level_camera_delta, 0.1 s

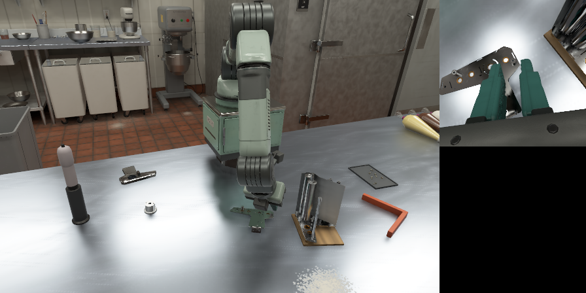R 147 509 674, 29 80 52, 90 -4 -43, 20. Camera 579, 1 44 90, 100 -1 0

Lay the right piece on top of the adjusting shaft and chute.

R501503502500499500500
